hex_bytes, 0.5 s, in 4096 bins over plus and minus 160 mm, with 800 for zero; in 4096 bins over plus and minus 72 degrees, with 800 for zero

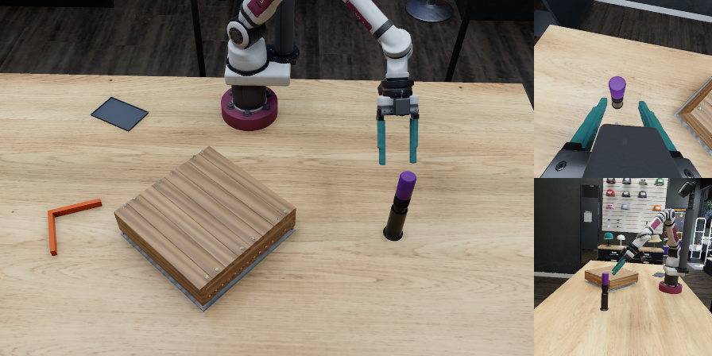R 281 862 835, 4 80 -60, -100 0 -7, 57. Camera 1080, -1 74 67, 100 1 0

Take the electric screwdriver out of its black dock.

7FB78D90781A80C7C6482
